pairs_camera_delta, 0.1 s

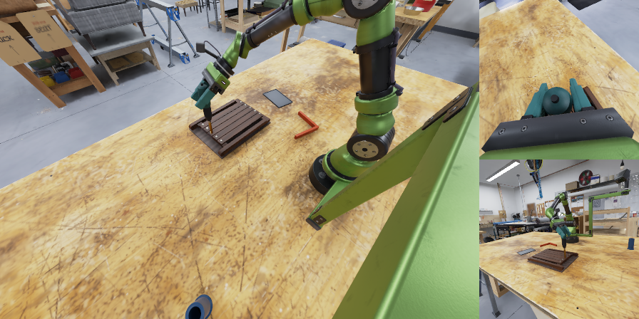R -145 -204 555, -69 64 33, -43 -73 53, 41. Camera 536, 0 -57 -82

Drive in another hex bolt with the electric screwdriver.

position x=+1 y=-3 z=-5 rotation rx=-0.1 ry=-0.2 rz=-0.4 grip=-10
